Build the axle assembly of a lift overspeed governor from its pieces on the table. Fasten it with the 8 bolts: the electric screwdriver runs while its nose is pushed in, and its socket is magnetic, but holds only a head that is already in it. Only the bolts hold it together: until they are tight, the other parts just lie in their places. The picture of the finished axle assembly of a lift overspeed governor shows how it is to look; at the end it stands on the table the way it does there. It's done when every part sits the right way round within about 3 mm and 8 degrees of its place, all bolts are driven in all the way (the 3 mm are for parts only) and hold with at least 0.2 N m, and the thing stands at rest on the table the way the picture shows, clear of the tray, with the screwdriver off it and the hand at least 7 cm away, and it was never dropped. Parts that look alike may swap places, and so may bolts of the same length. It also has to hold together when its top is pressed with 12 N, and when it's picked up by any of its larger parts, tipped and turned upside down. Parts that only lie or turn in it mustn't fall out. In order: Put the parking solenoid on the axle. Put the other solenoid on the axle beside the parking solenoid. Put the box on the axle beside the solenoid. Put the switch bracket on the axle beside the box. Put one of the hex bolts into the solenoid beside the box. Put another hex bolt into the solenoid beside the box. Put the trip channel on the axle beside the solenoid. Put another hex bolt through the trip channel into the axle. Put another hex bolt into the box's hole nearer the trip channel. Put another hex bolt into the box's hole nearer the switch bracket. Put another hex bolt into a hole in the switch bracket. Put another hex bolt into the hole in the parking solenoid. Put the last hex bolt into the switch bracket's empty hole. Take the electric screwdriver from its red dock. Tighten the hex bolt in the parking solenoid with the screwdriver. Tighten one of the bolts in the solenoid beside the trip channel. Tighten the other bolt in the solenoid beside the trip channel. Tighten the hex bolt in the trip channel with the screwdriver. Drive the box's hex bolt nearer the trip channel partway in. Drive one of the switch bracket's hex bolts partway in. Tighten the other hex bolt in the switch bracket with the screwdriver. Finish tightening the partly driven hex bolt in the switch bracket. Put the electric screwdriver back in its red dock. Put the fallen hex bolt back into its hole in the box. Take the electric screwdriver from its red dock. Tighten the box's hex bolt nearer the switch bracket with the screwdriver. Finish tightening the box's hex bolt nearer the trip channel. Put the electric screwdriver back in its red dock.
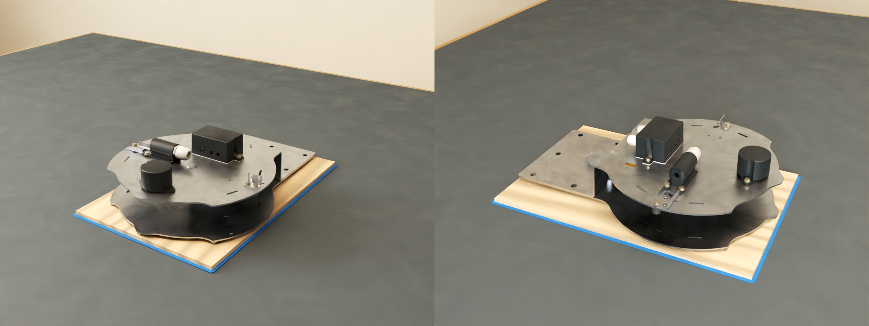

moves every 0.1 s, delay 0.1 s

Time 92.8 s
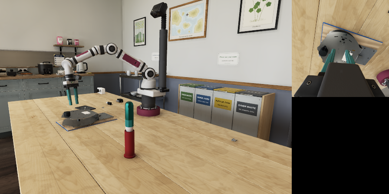C510 R387564528512599491558500582033

R514501554
R514503554500500498500
R514504554
R514505554501500498500
R514505553501500498500
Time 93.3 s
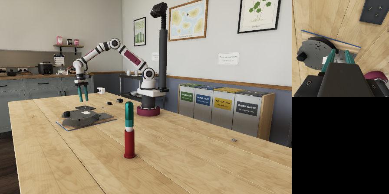C510 R394565559514598489559501581033

R515505551500500498500
R515504552500500498500
R515503553
R515504553501500498500
R515505553500500498500
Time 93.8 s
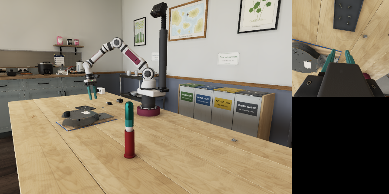C510 R402567586516598488559501581033

R515506553
R515507552501500498500
R515509552501500498500
R514510552500500499500
R513510553500500499500
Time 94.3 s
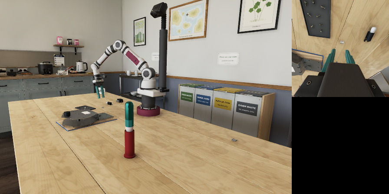C510 R410570613518597486559501581033

R513511553500500498500
R513514552
R512517546501500499500
R509520533501501499500
R506520519
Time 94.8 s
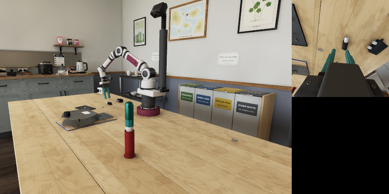C510 R416577639520597484560501580033

R504515508501500499500
R503509502
hold
hold
hold
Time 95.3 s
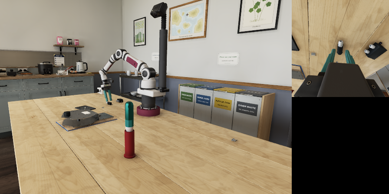C510 R418583642521597485560500580033

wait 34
R501503499
R502508498
R502511498
R502512497
R502510497
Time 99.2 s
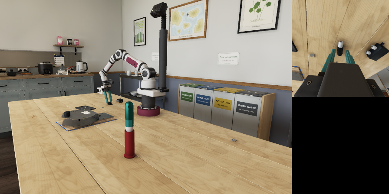C510 R419586641521597485560500580033

R501507499
R500504500
hold
hold
R500500500500500500493
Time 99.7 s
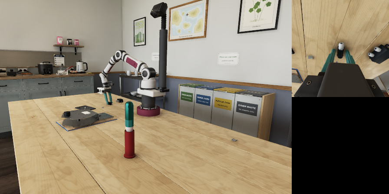C510 R419589641521597485560500580033

hold
R500500500500500500493
hold
R500500500500500500493
hold
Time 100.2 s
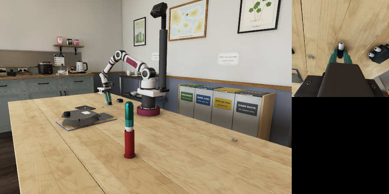C510 R419589641521597485560500580020

hold
hold
R500500500500500500493
R500500500500500500504
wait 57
R500499500
R500495500
R500490500500499500500
R499485495500492501500
R498481488500483501500
